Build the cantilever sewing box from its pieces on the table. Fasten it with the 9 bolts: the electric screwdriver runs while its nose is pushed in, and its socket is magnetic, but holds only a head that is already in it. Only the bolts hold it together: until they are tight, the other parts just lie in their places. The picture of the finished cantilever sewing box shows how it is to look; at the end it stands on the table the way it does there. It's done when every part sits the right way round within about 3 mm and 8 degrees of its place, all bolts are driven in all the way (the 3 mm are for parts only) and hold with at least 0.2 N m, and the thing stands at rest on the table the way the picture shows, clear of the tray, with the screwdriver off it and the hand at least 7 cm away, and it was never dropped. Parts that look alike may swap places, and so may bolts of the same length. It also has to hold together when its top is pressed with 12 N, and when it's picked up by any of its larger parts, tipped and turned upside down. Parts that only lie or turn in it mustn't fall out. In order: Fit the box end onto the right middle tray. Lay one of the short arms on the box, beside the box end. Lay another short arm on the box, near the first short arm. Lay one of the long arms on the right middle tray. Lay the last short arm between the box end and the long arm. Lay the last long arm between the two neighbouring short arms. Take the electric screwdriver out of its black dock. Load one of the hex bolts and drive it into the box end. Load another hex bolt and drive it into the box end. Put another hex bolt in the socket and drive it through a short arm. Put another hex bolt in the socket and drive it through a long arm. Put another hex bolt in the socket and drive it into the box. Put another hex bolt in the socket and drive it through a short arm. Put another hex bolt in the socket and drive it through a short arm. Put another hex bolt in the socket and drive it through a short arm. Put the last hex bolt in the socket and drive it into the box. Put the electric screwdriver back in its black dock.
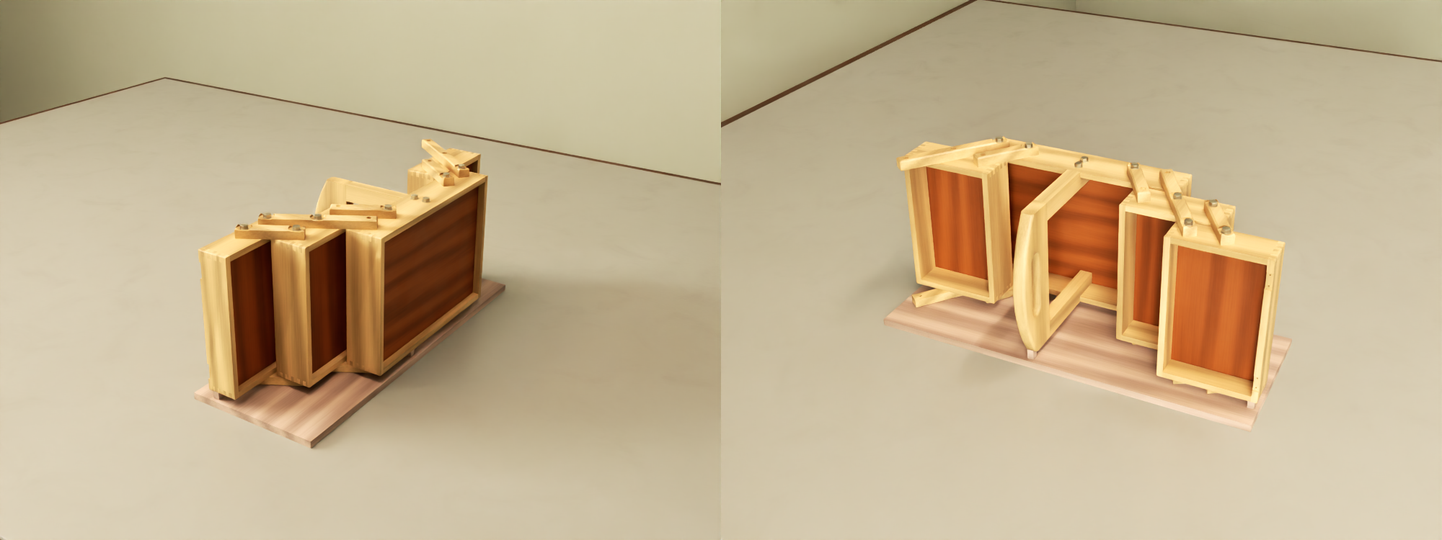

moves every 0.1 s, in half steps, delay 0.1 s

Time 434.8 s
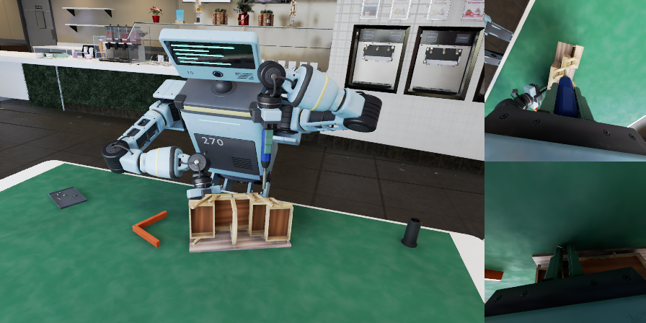C523 R471658478519587454593500538007e384612518 L515583467500600500513500401028e586556480

R500502500500500500497
hold
hold
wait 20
R499498504
R498494510500496500500
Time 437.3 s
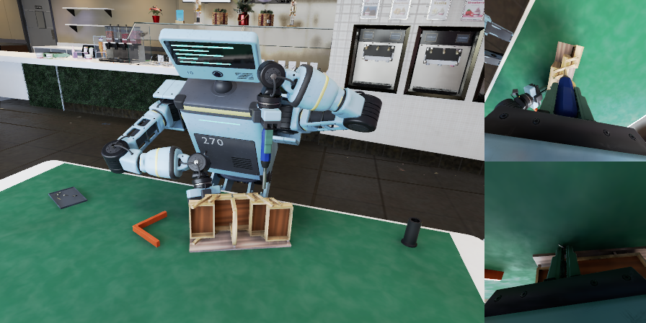C523 R470658478519587454593500538006e384612518 L515583467500600500513500401028e586556480

R491488523500484500500
R485486539502470501500
R477488554502456501500e440472527
R473492559500444500500
R476494552500440503500
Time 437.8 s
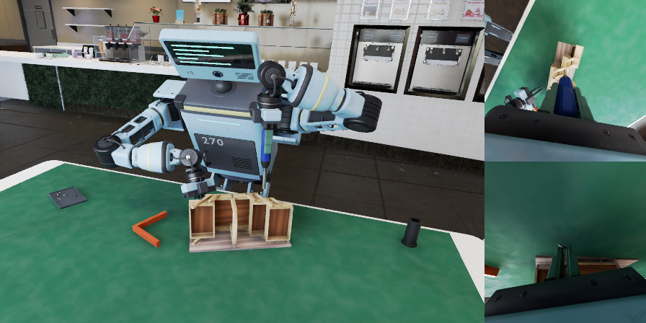C523 R465655491534587464572501569006e372607523 L515583467500600500513500401028e586556480

R483498539503440507500
R490502525506438509500
R494504515508438510500
R495502514506438509500e501460488
R495502514504438505500
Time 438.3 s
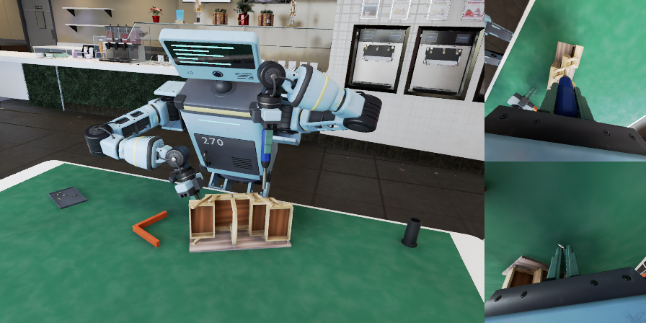C523 R463655497540591490523501597006e367597524 L515583467500600500513500401028e586556480

R495502514502436501500
R494502515504436498500
R495500514503438495500
R496500512503438492500
R495502514502442490500
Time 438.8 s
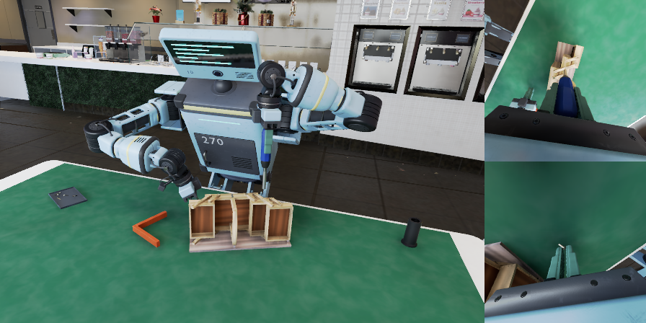C523 R461655501542589517465498594006e368595523 L515583467500600500513500401028e586556480

R495502511502450487500
R497508508501468491500
R499512504501484496500
R499510502500494500500
R498506499
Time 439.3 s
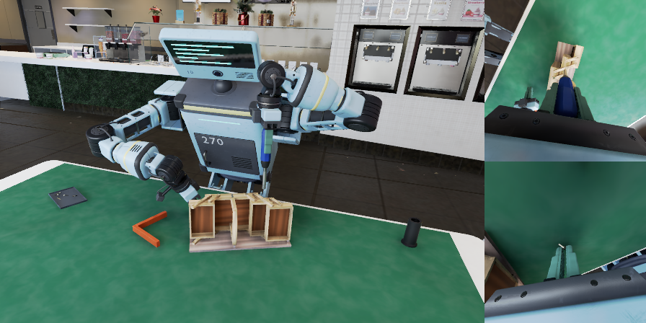C523 R461657502542587527446500584006e370599523 L515583467500600500513500401028e586556480

R500504500
hold
hold
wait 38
R500500500500498500508
hold
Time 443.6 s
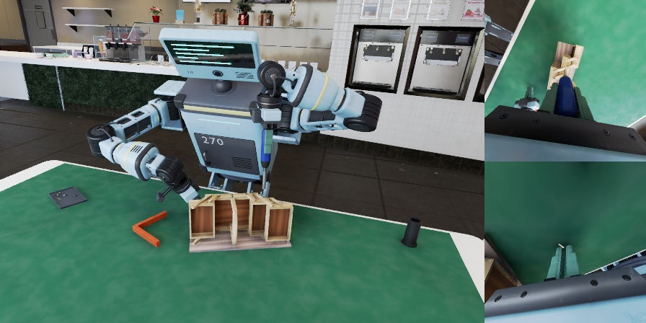C523 R461658502542587527446500584006e370599522 L515583467500600500513500401028e586556480

hold
hold
hold
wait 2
R500496500
R500488500500500500503e497488498
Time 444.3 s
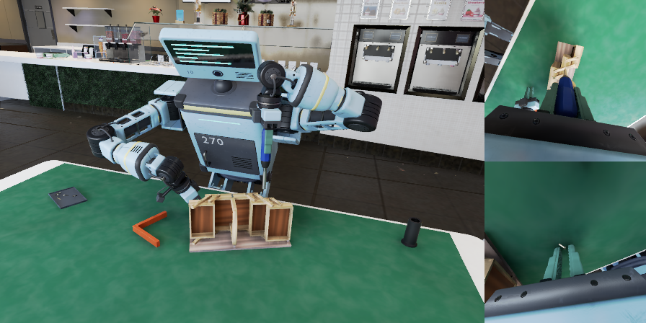C523 R461657502542587527446500584014e370599522 L515583467500600500513500401028e586556480

R500472500500502500503
R499460502502506501503
R498462499506522509494
R500474497513538519500
R500488497516554526500e510466485
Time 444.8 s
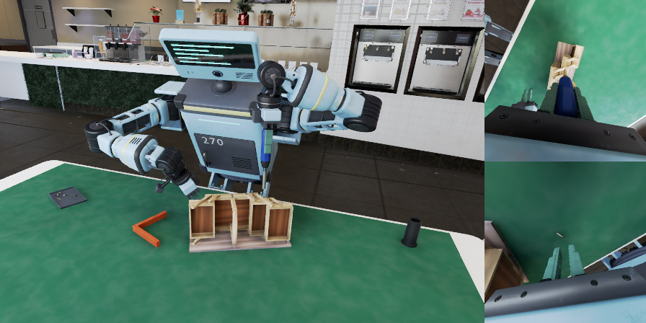C523 R460649502539588525460492591011e370593521 L515583467500600500513500401028e586556480

R500498497519562528500
R498504496518568530500
R498506496517568529500e515472486
R498504496513570526500
R496502495512570525503
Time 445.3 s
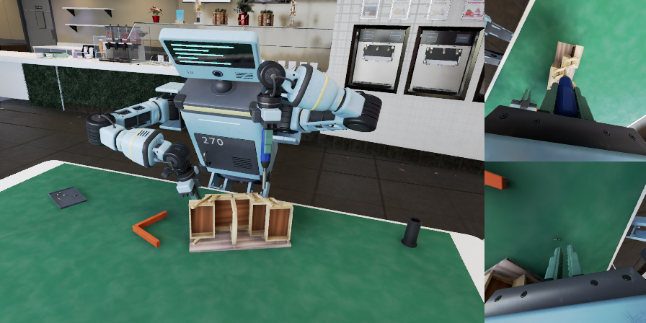C523 R460650501528594518525475594011e373585517 L515583467500600500513500401028e586556480

R498504496512570525500
R498504496510570524500e517476485
R498504496507568522496
R498502496505568521495 L500498500
R498502496503570519500
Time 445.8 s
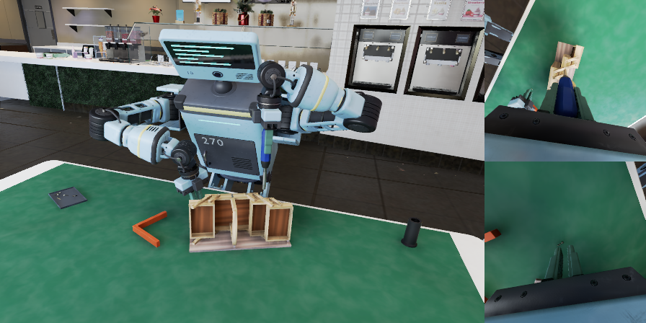C523 R459651499515598510584482551008e378580514 L515583467500600500513500401028e585556480

R498504496502572518500e520480489
R498504496500570517500
R500504497499570516500
R498504499498570513500e520488489
R498502496496568512500
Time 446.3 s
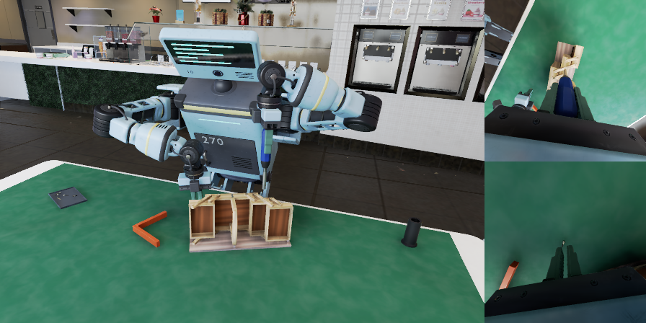C523 R459652498505600503600495494008e383576511 L515584467500600500513500401028e586556480

R497500498498554510500
R498500499497536508500
R498502499499518504500
R498500499499506502500
R500500500
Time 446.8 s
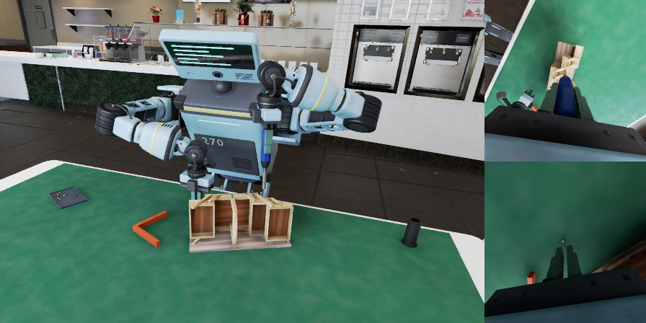C523 R458652498499600500594501465008e386575510 L515583467500600500513500401028e585556480

hold
hold
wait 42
R498504499500504500500
R496516499500514500500
R496526499500518500500
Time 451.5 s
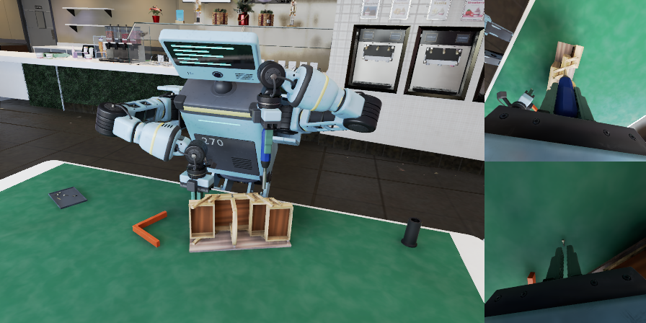C523 R458654498500600500592500461008e385576510 L515583467500600500513500401028e585556480

R496528499500512500500
R497522500
R499514502
R500508500
R501506498
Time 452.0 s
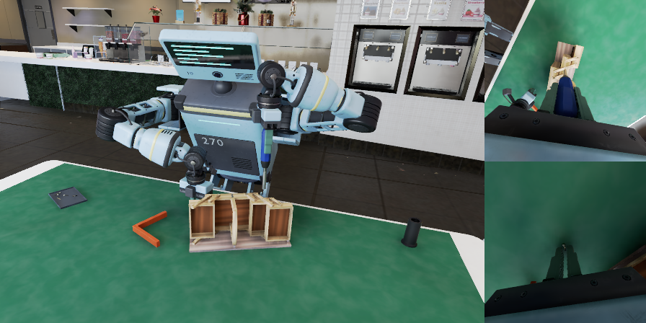C523 R457659498499600500590500456008e385579510 L515583467500600500513500401028e585556480

R500504500
hold
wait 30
R500504500500500500492
hold
hold
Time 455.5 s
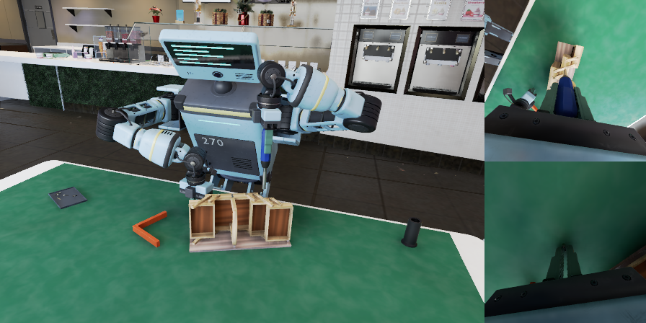C523 R457659498500600500590500456002e385580510 L515583467500600500513500401028e585556480

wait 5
R500502500
R500494500
R502482501501502498500e500484500
R508460506507504493500
R515442513515508486500
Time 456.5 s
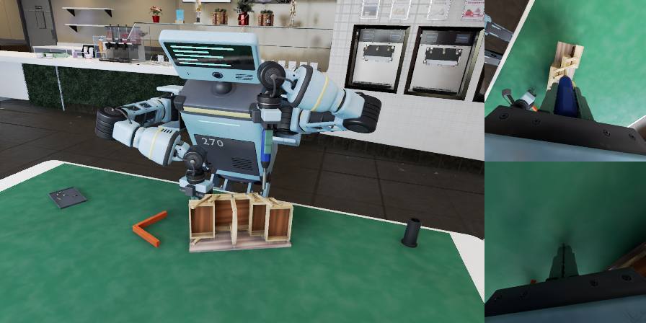C523 R459653499503600503589498454002e385577510 L515583467500600500513500401028e585557479

R522432520524514476500
R528430527533520470500
R532434525537522465500 L487498505500490500500
R530444521535522464500e464526524 L469496513500476500500
R524454514536524462500 L445496523500456500500
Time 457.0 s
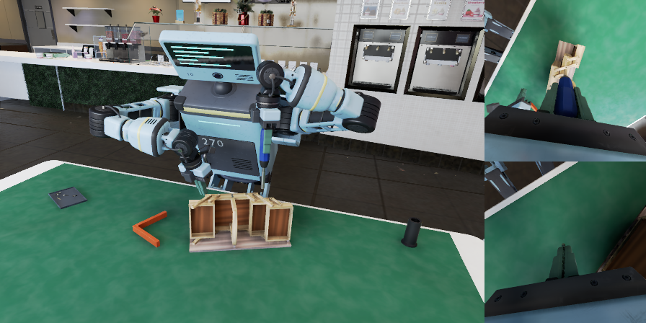C523 R466635505535589528577490436002e376580515 L510583469500600500526500403028e583555479

R519462508535524461500 L424494535500436500500
R513468502533524462500 L413498542500426500500
R509464494531526463500 L410496542500424500500e425454489
R502464487530526465500 L411498543502424501500
R495464482528526463500 L413498542500424503500
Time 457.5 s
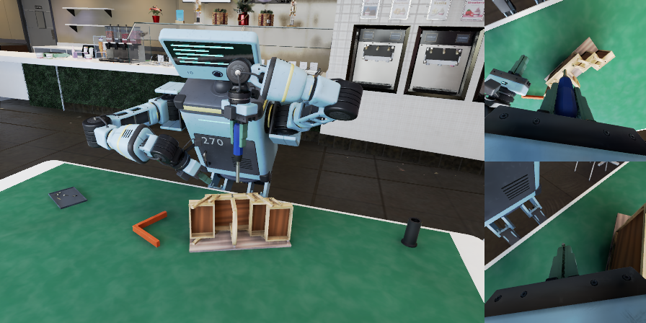C523 R469627504567564539558489419002e366592524 L489583479501600500577499436028e564544475

R487472476528528463500 L414498540499424502500e421454506
R478486472528530463500 L412498539500424500500
R470502467525530464500 L412498539500426500500e412478504
R465516463524530466500e478556553 L415500538499428502500e413490503
R468518466521524470500 L431500530499440502500e428500501
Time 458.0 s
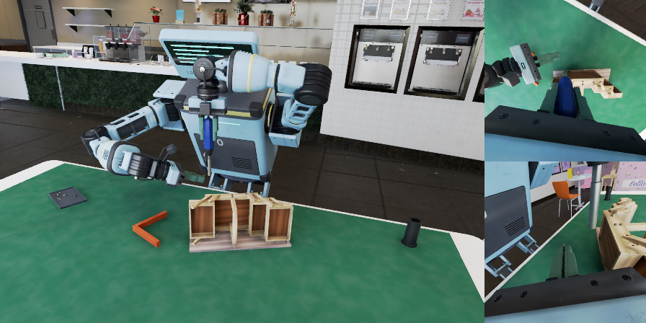C523 R461625495593525526528497404002e359607537 L464583490501600499600499506028e541536476

R476512476515518479500 L451496522500456503500
R488508489508510489500e500530522 L475498512502476501500
L492498504500492500500
hold
R501500498500500500500
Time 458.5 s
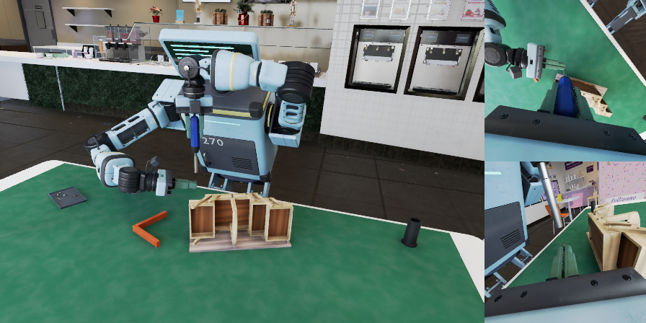C523 R459626492596516522522500402002e359613542 L459583492500600500598500521028e534535477

hold
hold
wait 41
L500502500
L500514500
L499526502
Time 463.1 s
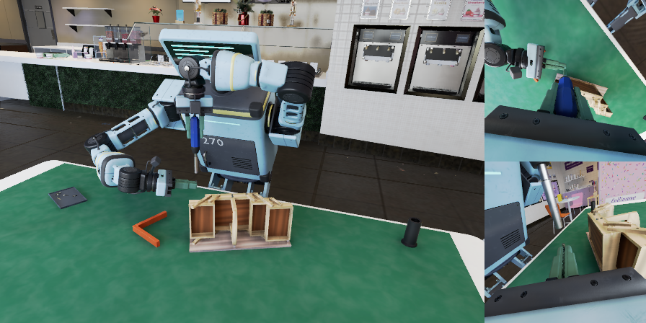C523 R459626492596516522522500402002e359613542 L459584492500600500598500521028e534536476

L497530500
L499526502
L500516500
L500510500500502500500
L500506500500508500500
